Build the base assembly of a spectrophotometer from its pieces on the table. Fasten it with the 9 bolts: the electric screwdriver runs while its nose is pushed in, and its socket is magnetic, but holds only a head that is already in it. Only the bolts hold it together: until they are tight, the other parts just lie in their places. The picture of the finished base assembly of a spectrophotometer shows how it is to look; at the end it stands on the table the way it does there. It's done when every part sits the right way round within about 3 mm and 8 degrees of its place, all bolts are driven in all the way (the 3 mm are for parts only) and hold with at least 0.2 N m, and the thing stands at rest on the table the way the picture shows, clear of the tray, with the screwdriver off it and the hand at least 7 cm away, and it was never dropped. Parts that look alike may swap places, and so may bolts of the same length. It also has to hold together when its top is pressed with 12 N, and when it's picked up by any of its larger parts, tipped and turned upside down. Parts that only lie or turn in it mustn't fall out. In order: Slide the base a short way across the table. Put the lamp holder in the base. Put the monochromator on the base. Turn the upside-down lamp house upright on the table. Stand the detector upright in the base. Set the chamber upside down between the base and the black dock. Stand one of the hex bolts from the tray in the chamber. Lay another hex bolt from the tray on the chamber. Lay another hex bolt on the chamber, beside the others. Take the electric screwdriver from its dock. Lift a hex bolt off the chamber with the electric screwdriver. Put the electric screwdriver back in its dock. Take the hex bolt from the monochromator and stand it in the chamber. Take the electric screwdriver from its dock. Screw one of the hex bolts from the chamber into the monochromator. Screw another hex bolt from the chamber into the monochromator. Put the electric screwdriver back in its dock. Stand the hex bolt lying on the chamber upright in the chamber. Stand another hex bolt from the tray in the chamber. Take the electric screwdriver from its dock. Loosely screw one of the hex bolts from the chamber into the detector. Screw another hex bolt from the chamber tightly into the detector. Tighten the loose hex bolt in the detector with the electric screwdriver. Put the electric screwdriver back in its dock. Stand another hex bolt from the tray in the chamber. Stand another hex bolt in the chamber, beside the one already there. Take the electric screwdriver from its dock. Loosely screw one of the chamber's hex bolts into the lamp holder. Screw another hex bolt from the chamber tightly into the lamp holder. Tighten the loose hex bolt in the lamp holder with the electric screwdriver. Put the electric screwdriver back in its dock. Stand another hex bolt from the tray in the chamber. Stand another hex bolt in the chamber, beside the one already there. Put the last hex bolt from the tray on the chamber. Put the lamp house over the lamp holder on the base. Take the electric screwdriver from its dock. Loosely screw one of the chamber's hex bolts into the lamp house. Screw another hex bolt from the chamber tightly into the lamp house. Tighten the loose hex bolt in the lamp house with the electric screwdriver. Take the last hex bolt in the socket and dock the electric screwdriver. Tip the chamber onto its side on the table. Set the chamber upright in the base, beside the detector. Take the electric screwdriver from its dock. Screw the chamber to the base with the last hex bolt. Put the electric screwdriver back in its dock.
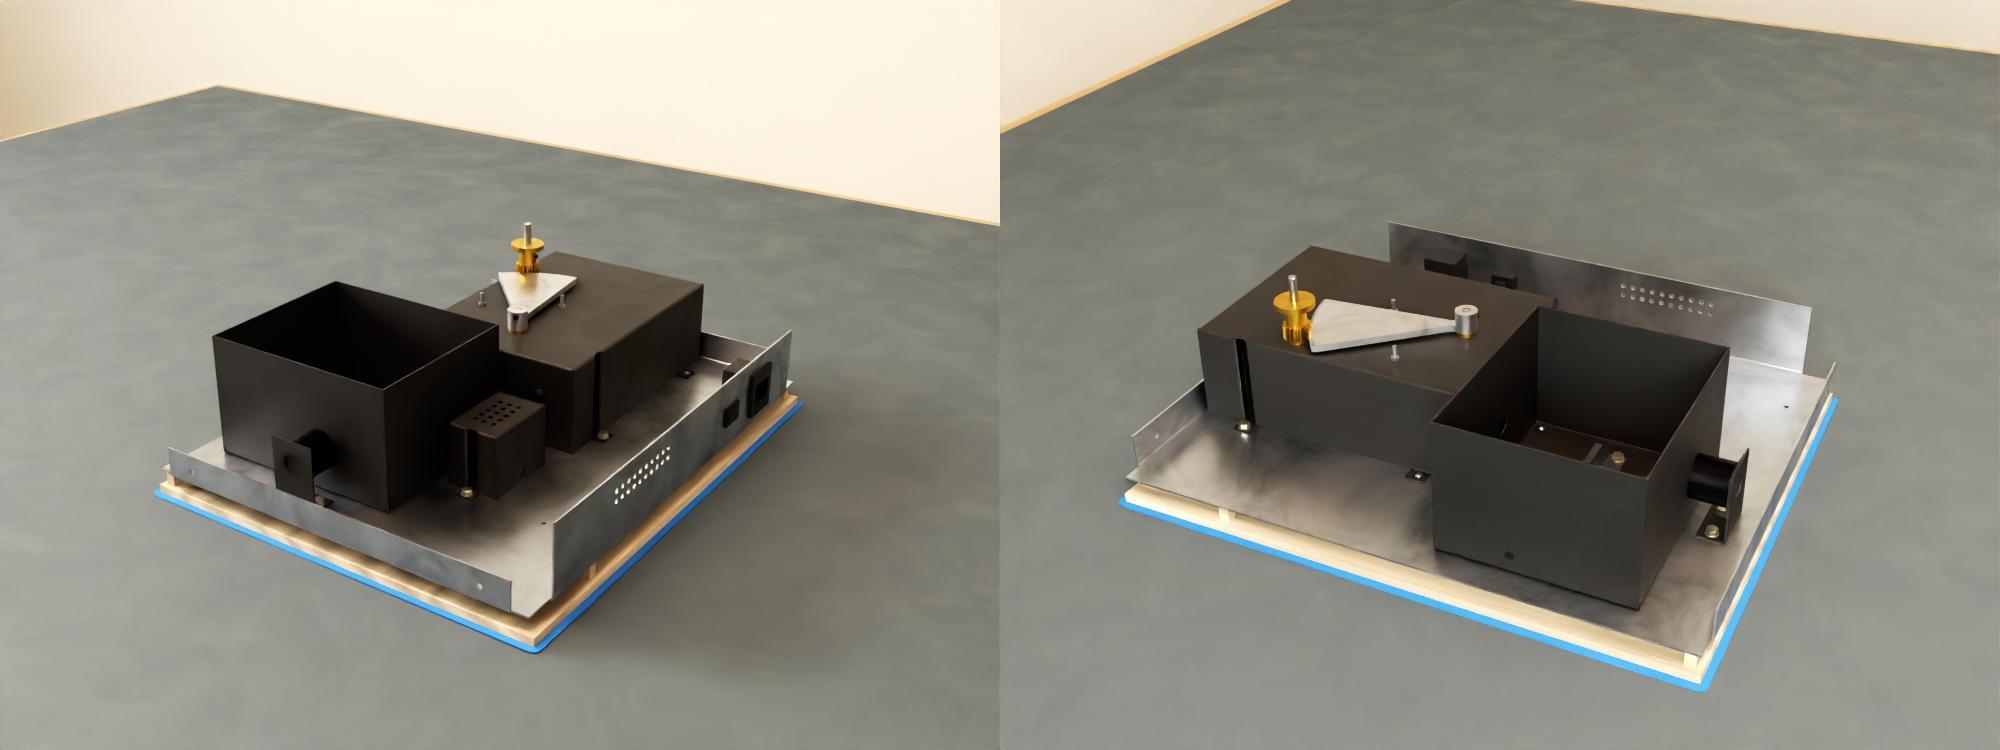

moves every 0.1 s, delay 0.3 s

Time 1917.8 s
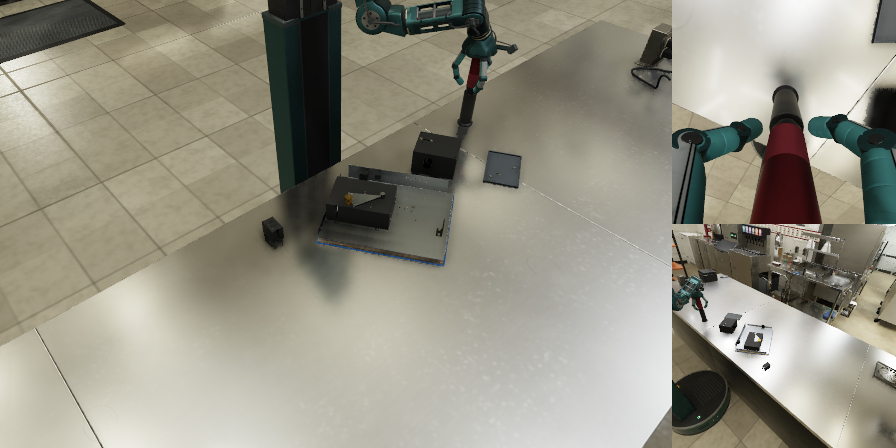C544 R603699608498600500424499435050t500467652i530517652m472516652e527648613

hold
R500499500
R500496500
hold
hold
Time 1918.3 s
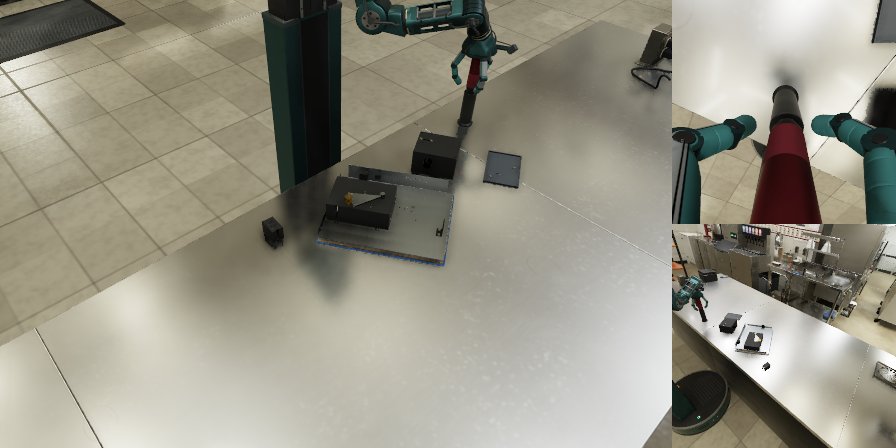C544 R603699608498600500424499435060t500462652i533519652m467519652e527648613

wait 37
R500500499
R501500498499500500500
hold
R501500499
